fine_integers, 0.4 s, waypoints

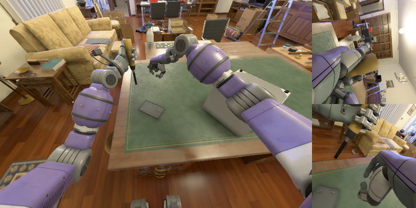R 639 -45 210, 0 16 -99, 73 67 11, 4, tips 17 33 106, 18 61 108, 6 44 74, -10 40 66. L 668 21 350, 40 -87 30, -90 -30 32, 0, tips 65 -96 79, 21 -32 81, 5 -27 64, -12 -28 57. Base. Head -5 50. Camera 162 -7 550, 63 -6 -77, -9 -100 0
63896,-4478,20965,-12253,-28112,-2241,447,1734,3297,10621,1837,6121,10774,635,4368,7410,-978,3990,6567,66791,2104,34988,12969,-5460,14052,0,6544,-9572,7869,2066,-3175,8066,465,-2682,6380,-1153,-2778,5688,0,0,0,-908,8805

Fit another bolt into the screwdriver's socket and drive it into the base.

61302,-5246,9602,-12583,-28523,-679,439,1742,3275,10625,1834,6131,10771,617,4400,7427,-980,4029,6571,72243,2279,22583,14513,-1537,10262,0,6418,-9540,8014,2160,-3242,7371,484,-2907,6121,-1154,-2917,5376,-2,-19,0,-897,8795
